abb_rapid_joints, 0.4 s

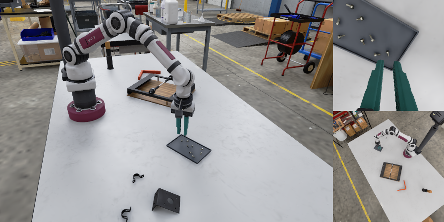R joints 48 54 74 -8 62 -122, 353 -345 48, 7 10 -99, -79 61 0, 15. Camera 53 -998 575, 29 81 -52, 94 -33 1
MoveAbsJ [47.8,54.2,74.5,-7.9,61.7,-122.1], vmax, fine, tool0;
g_MoveTo 15.2;

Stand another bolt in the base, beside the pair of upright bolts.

MoveAbsJ [46.1,55.0,73.4,-15.6,60.0,-126.9], vmax, fine, tool0;
